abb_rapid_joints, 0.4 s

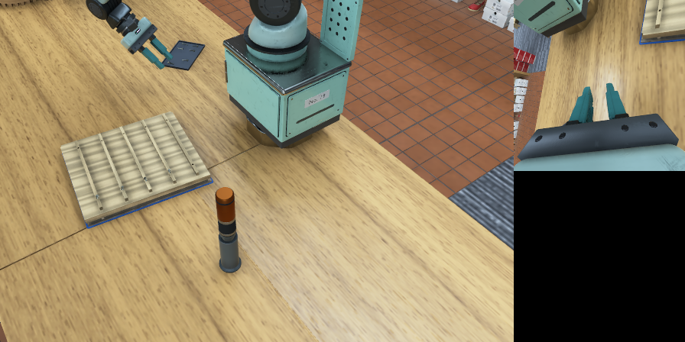R joints 45 63 -19 93 12 72 14, 176 -340 93, -42 57 -71, 91 23 -36, 27. Camera 645 818 912, -39 -57 -73, -82 57 -1
MoveAbsJ [44.9,62.9,-19.1,93.1,12.0,71.9,14.2], vmax, fine, tool0;
g_MoveTo 27.0;

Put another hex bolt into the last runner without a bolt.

MoveAbsJ [59.0,73.1,-13.7,73.1,4.7,84.4,-10.3], vmax, fine, tool0;
